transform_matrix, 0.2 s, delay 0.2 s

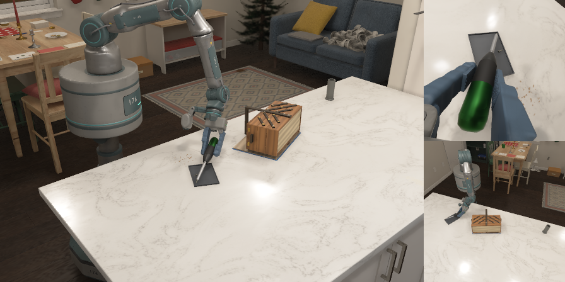R 558 -143 814, 2 -66 -75, -100 -3 0, 36. Base. Camera 1124 -1555 1674, -31 83 -47, 94 35 -1
matrix: 0.025 -1.000 0.017 0.558 -0.747 -0.030 -0.664 -0.143 0.664 0.004 -0.747 0.814; gripper: 0.036
base: 0.000 0.000 0.000

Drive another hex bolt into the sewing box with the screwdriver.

matrix: 0.024 -1.000 0.017 0.557 -0.745 -0.029 -0.666 -0.115 0.666 0.003 -0.746 0.824; gripper: 0.000
